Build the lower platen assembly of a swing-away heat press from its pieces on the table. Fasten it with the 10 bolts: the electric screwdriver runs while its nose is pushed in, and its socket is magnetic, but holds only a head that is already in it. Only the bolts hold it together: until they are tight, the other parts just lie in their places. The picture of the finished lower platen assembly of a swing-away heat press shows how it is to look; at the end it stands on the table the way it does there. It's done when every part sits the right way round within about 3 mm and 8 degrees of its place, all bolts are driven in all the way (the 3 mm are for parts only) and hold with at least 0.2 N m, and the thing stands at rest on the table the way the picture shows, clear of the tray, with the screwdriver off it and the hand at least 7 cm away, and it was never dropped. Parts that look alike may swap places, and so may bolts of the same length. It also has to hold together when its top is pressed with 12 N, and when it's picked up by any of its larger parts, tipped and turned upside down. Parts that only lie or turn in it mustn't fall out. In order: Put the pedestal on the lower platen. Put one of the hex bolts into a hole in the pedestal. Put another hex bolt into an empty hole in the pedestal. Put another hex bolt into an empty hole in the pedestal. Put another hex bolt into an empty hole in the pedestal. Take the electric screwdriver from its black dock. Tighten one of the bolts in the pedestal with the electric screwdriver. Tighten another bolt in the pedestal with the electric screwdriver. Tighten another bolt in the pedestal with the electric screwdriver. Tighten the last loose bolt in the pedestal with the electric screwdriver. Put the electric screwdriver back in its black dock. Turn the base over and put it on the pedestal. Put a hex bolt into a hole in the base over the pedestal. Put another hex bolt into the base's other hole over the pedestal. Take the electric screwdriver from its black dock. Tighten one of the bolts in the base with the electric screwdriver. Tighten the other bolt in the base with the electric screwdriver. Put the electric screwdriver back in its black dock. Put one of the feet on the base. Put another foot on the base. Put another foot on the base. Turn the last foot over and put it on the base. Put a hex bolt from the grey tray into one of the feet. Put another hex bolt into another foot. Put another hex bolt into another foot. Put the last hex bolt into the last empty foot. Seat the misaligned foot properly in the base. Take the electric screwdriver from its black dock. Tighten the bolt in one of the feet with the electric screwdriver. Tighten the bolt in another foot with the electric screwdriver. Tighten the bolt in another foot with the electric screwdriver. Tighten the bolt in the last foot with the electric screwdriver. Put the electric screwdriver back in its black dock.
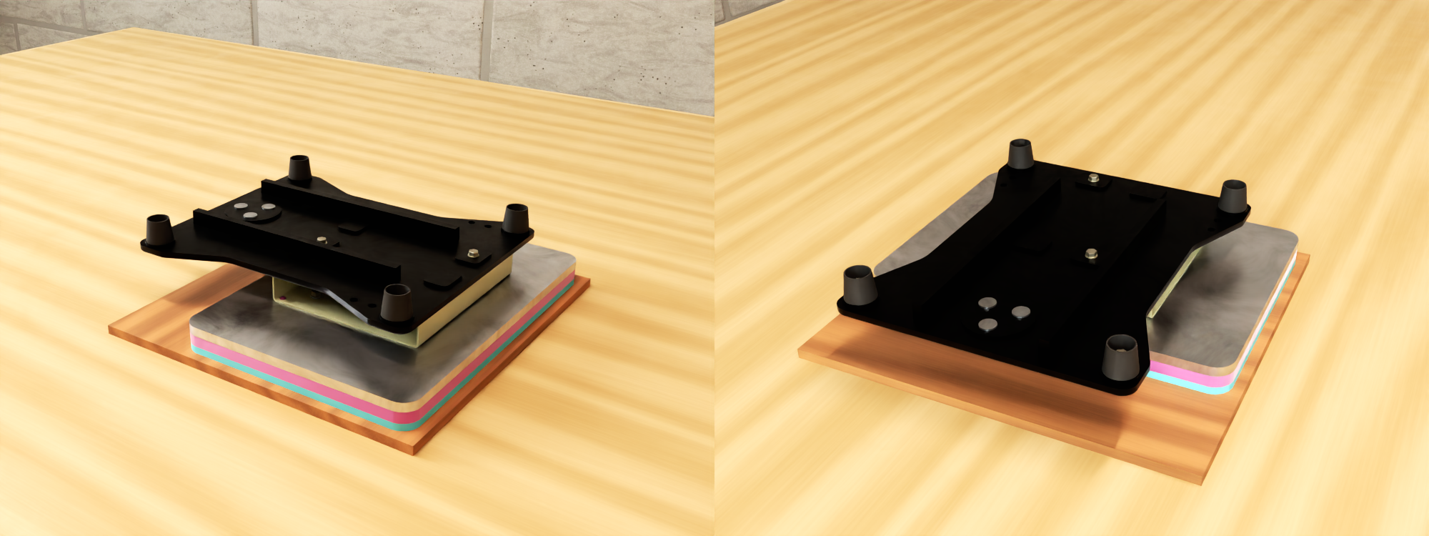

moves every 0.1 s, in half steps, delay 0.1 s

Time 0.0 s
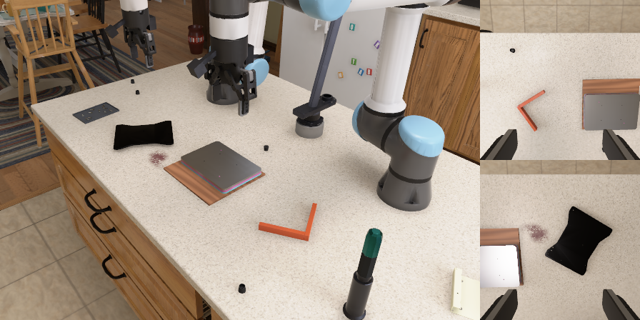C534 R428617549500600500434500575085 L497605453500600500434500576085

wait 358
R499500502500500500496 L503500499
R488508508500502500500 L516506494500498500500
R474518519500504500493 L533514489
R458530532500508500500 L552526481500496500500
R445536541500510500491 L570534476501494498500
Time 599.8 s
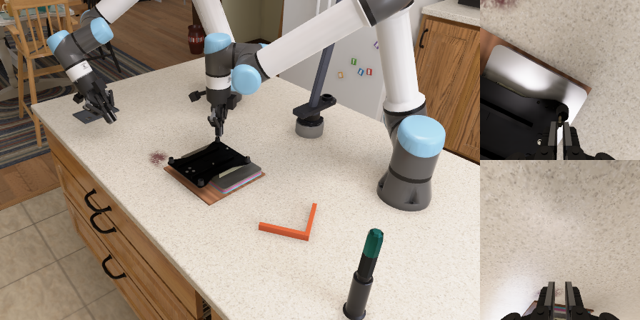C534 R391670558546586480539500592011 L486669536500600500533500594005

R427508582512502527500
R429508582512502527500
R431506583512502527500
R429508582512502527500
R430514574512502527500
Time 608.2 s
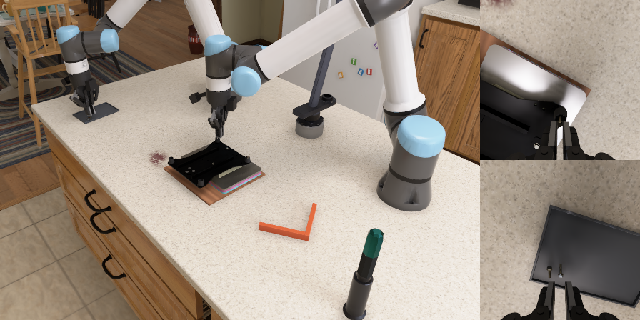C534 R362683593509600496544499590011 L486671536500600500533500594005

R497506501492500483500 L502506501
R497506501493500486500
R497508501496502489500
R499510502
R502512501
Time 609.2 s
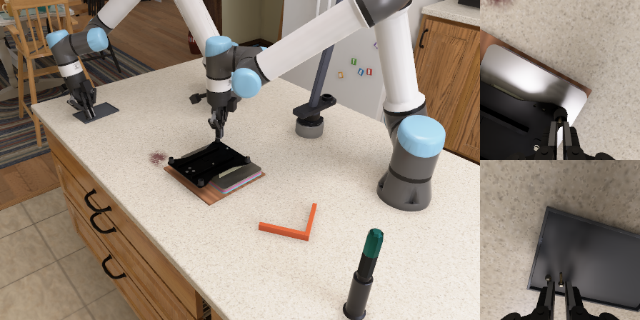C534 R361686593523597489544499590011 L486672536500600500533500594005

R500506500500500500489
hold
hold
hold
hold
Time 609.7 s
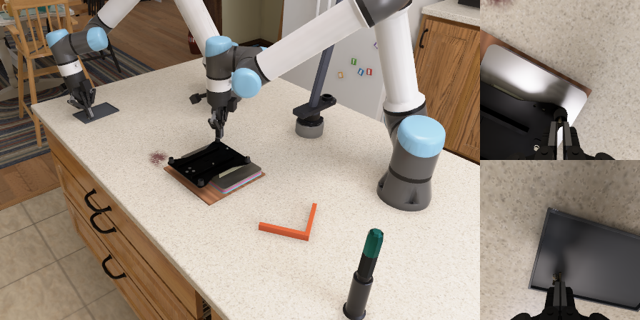C534 R361686593523597489544500590000 L486672536500600500533500594005

hold
hold
hold
R504506502
R507498505
R509494510
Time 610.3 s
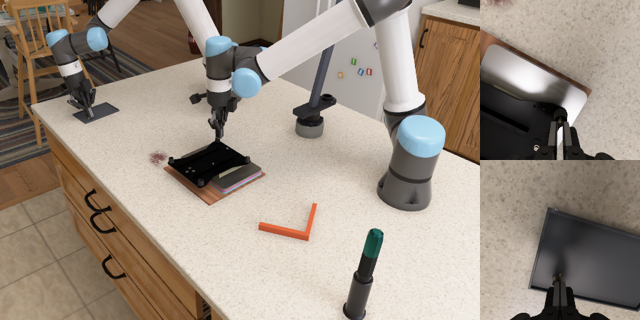C534 R361686593523597489544500590000 L486672536500600500533500594005

R507496514
R505504513
R499500497 L500500500500500500500
hold
hold
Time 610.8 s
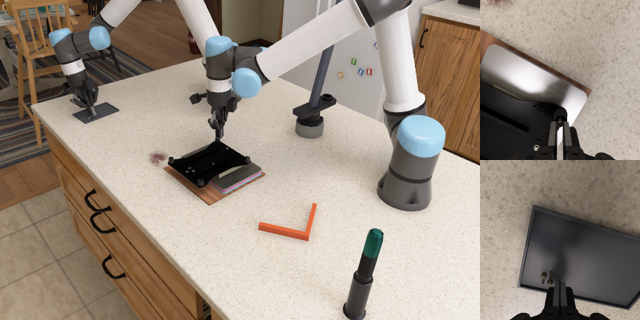C534 R362685595523597489544500590000 L486672536500600500533500594005

R500500500
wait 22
R497500503502500505500 L500502500
R495500507504500511514 L500504500501500498500
R492500508506500516507 L502506501
R490500509509500519496
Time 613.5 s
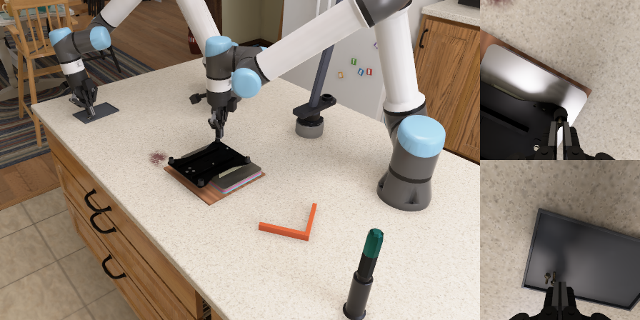C534 R361685595520598491544500590012 L486672536500600500533500594005

R489498510511500520500
R492498509510500517500
R492500508506500516503
R493502506505500513500
R497506503
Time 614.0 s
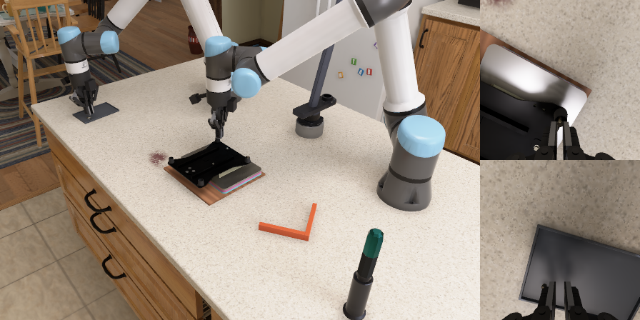C534 R359685598504600498544500590008 L486672536500600500533500594005

R499510502503500503500
R500512500
R500510500
R500506500
hold
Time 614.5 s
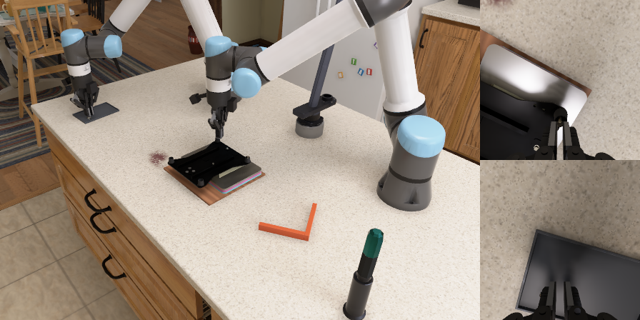C534 R358686598500600501544500590009 L486672536500600500533500594005

R500506500
hold
hold
hold
hold
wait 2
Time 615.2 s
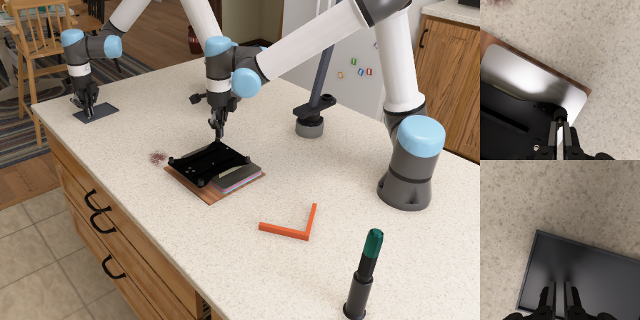C534 R358687598500600500544500590008 L486672536500600500533500594005

hold
hold
hold
hold
hold
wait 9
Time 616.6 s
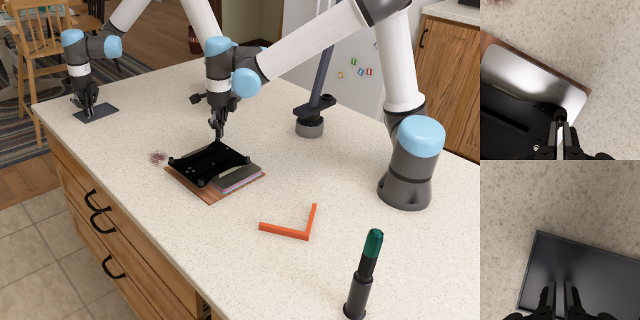C534 R358687598500600500544500590008 L486672536500600500533500594005

hold
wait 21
R502500501
R502488501
R500476500
R498472499 L501504503
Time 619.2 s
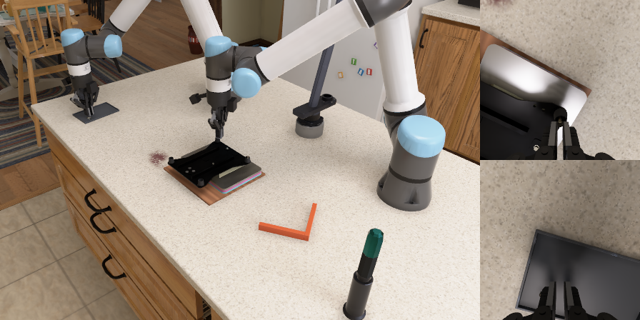C534 R358686598500600500544500590009 L486672536500600500533500594005

R500480500 L501506503
R500490500 L502508501
L502508501
L500506500
hold
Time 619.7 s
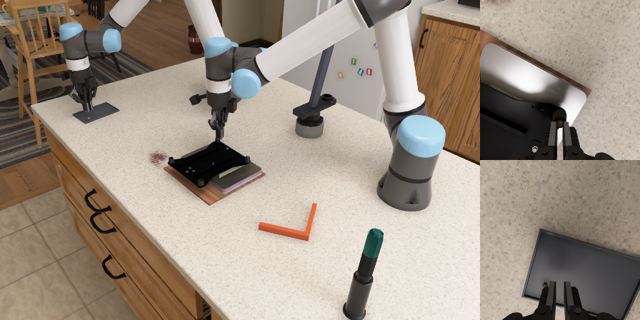C534 R358681598500600501544499590009 L486672537500600500533500594005

hold
hold
hold
hold
hold
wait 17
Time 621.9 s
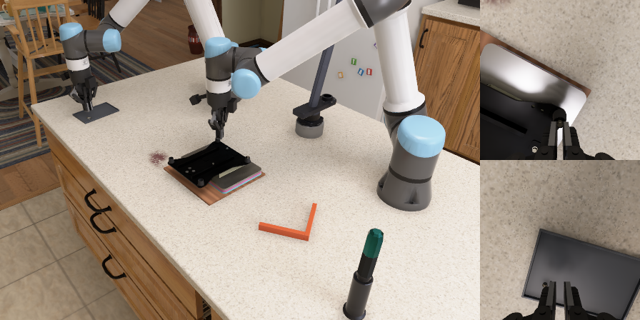C534 R358681598500600501544499590009 L486672537500600500533499594005

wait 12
R500500500500498500500
R500500500500492500500 L502502501
R500500500500484500500 L502500501500500500514
R501500498500476500500 L502500501500500500506
R501500498500470500500 L500500500
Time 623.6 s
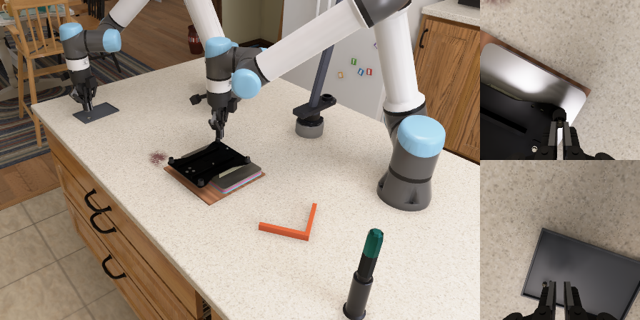C534 R358681598500600501539499592009 L487672537500600500533500594008

R501500498500466500500
R499500497500464500500 L500496500
R499500497500464500500 L501478498
R498500499500464500500 L501460494
R498500499500462500500 L499446482
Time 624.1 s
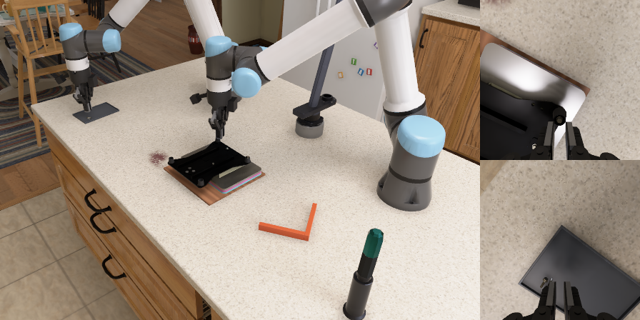C534 R358681597500600500508500600009 L487671537500600500533500594012

R499500497500462500500 L496442463
R499500497500464500500 L491452435
R499500497500464500500 L489468412
R499500497500462500500 L490478404
R499500497500462500500 L490480404
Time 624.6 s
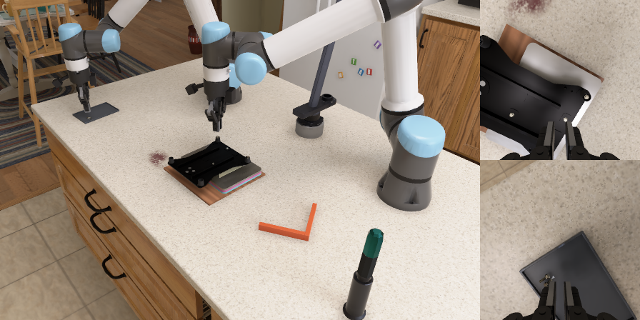C534 R358681597500600500473500596009 L485658523500600501533499594012

R500500500500464500500 L491476402
R500500500500464500500 L490474404
R499500497500464500500 L490474404
R499500497500464500500 L489474406
R499500497500462500500 L488474403
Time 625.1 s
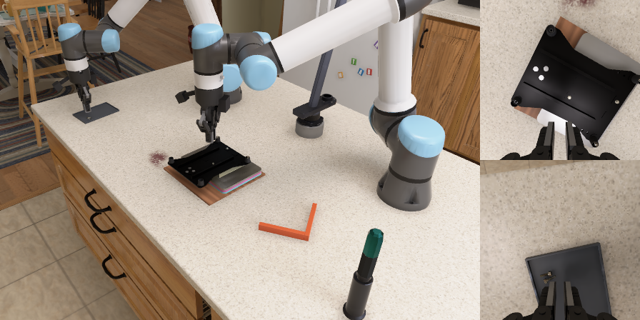C534 R358681596500600500441500581009 L482652497500600501533499594012

R499500497500462500500 L486478407
R499500497500464500500 L484486412
R498500499500464500500 L483500429
R500500500500464500500 L480524465
R501500498500464500500 L480540500
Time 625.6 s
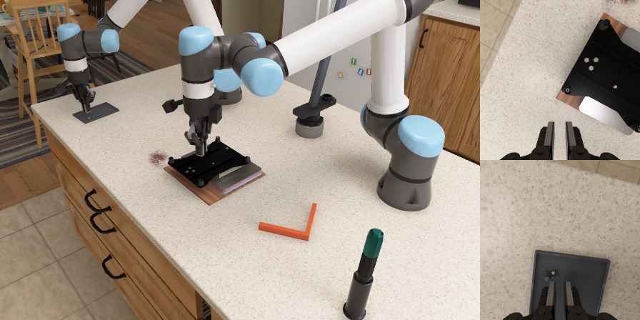C534 R357681596500600500416500555009 L477647473500600501533499594012

R499500497500464500500 L485538513
R498500499500462500505 L491528511
R500500500500462500500 L495514507499500502500
R499500497500462500497
R499500497500464500500
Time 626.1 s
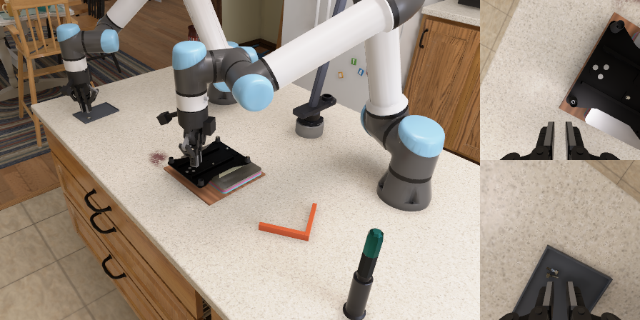C534 R357681595501600500403501522014 L474655474500600500533499594012

R498500499500464500500
R498500499500464500500
R498500499500462500500
R501500498500462500500
R501500498500464500504
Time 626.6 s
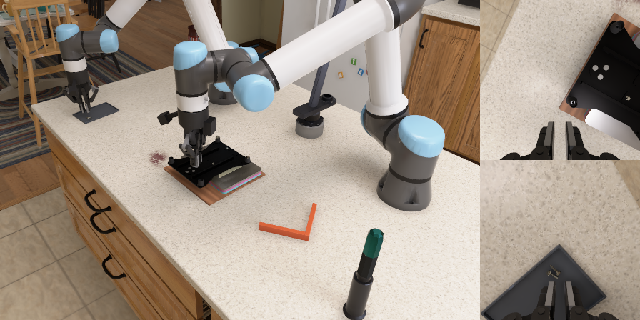C534 R357681595501600500401501487010 L474655474500600500533500595012

R499500497500464500500
R498500499500464500496
R499500497500462500500
R499500497500462500500
R501500498500464500500
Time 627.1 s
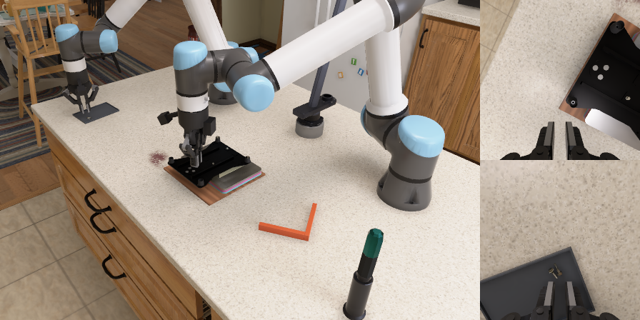C534 R357681594501600500411501454011 L474655474500600500533500595012

R501500498500464500500
R499500497500464500500
R499500497500466500500
R499500497500472500500
R500498500500478500500
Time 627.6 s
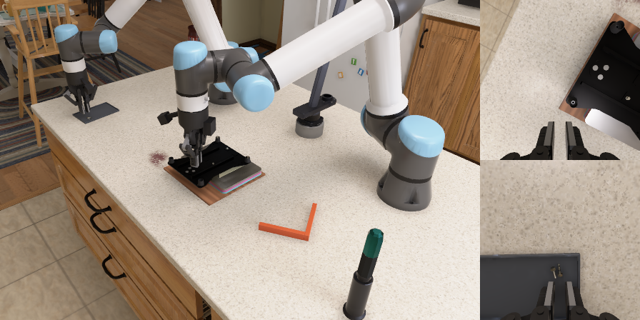C534 R357681594501600501432501427011 L474655474500600500533500595012

R500500500500484500500
R500500500499488502500
hold
hold
hold
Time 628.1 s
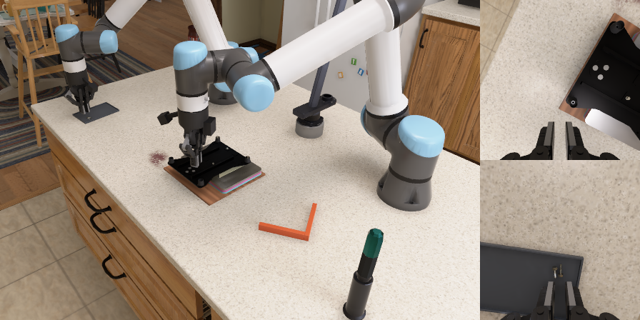C534 R357681594500600500443500418011 L474655474500600500533500595012

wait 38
R500500500501500498519
R507504503503504497500
R517510505506510496540
R526512509507514494524
R529512513510516493516
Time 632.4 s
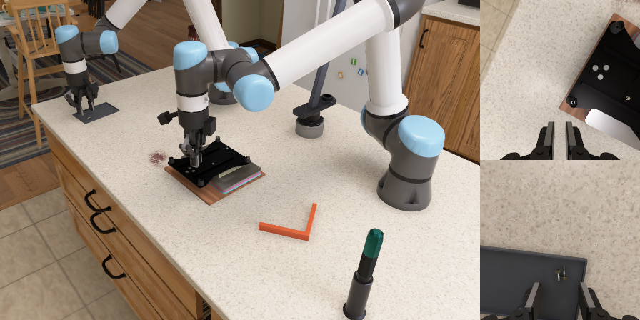C534 R358682594502600503440503420054 L474655474500600500533500595012

R524512510510514493500
R516514507507510494500
R509516504
R504514502
R502512501
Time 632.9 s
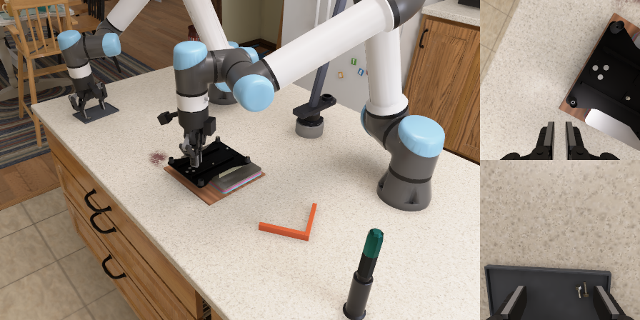C534 R364686597507599508432511427070 L474655474500600500533500595012

R500508500
R500506500
hold
R500502500
hold
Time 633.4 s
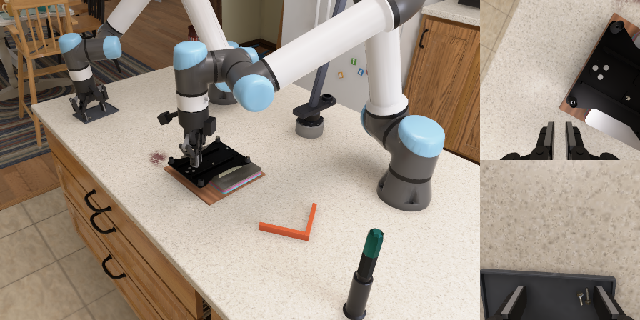C534 R364688597508599508432511427070 L474655474500600500533500595012

R502500501
R501498503500500500493
R499486497497500501500
R495474491497500503460
R489472480495500507500
R485478469492500508469
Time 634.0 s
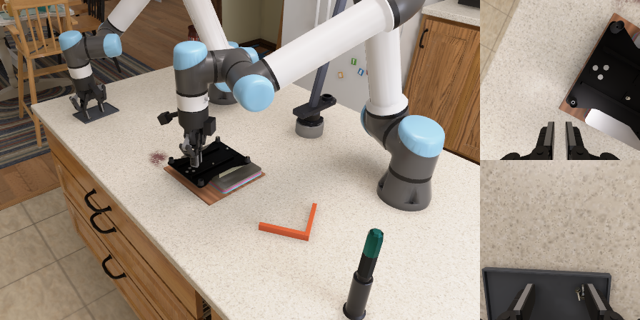C534 R364685596506600507432509427039 L474655474500600500533500595012

R487486470490500507500
R490490478493500506500
R495494487496500505500
hold
R500500500
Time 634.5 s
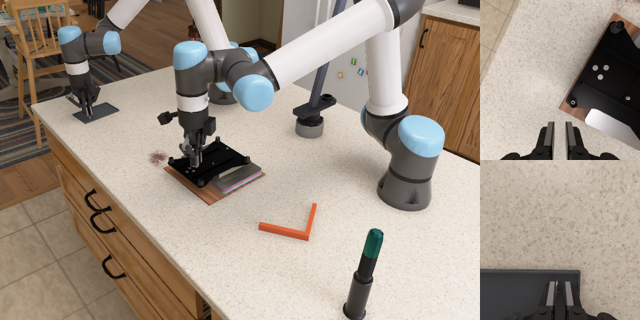C534 R361681590501600501432501427008 L474655474500600500533500595012

hold
hold
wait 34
R500500500500504500505
R499500502498510499500
R498500504498516499504
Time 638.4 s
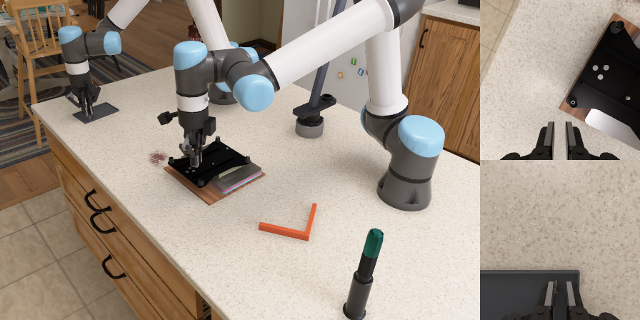C534 R361681590500600501430501428013 L474655474500600500533500595012

R497502503499524502500
R497502503499530502506
R496502505499534502500
R495502507499536502506
R496502505499536502500
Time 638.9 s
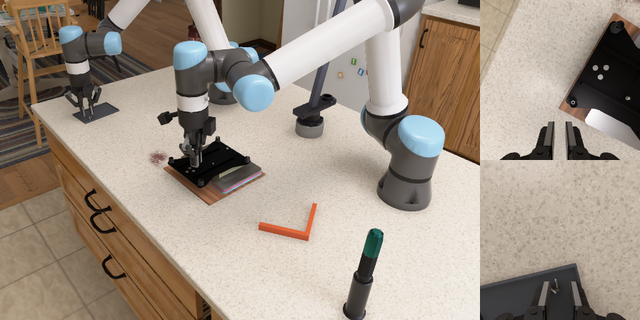C534 R360682591499600500414499449027 L474655474500600500533500595012

R496502505499536502506
R496502505498536504500
R495502507498536504505
R496500505499536502500
R496502505501536503506
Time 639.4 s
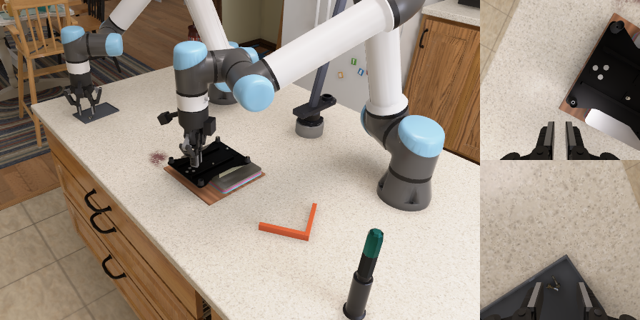C534 R359682592496600499402496481037 L474655474500600500533500595012

R496502505501536503500
R496502505499536502506
R496502505499536502500
R498502505501536503506
R496502505501536503500
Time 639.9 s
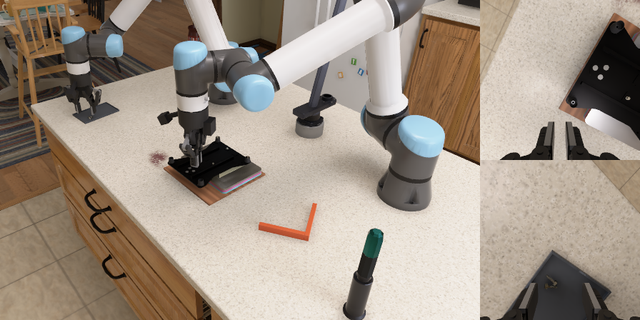C534 R357683594494600501401494515054 L474655474500600500533500595012

R496502505501536503505
R498502505501536503500
R498502505501536503506
R496502505501536503500
R496502505501534503504
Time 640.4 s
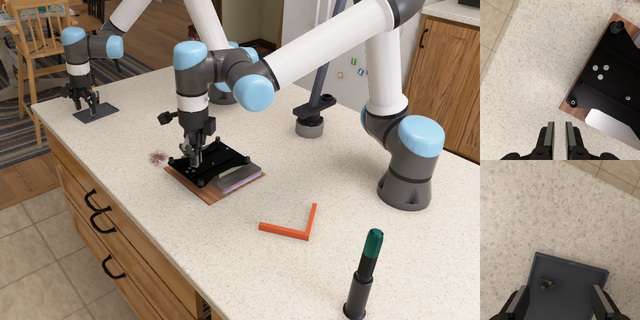C534 R357683595493600505413491548065 L474655474500600500533500595012

R496500505502528501500
R496502505502524501500
R497502503499518502500
R499506502500512500500
R499512502500506500500
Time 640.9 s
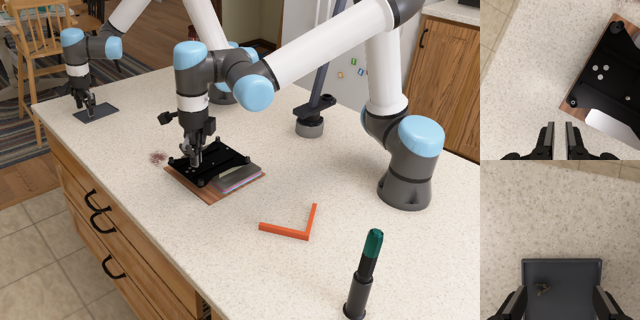C534 R356684596493599507426490567069 L474655474500600500533500595012

R500516500500502500505
R500512500
R500508500
R500504500500500500497
R500502500
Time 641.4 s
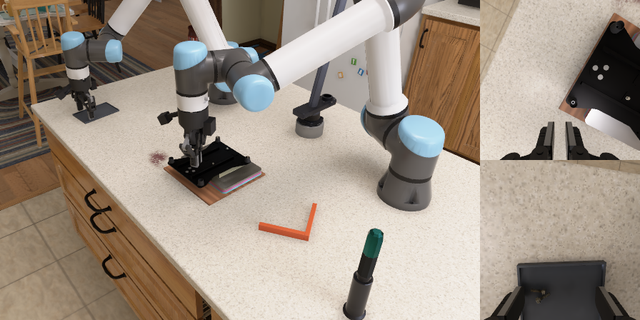C534 R356687596493599507427490568074 L474655474500600500533500595012

hold
hold
R497500501
R497502503
R496504505
R496504505
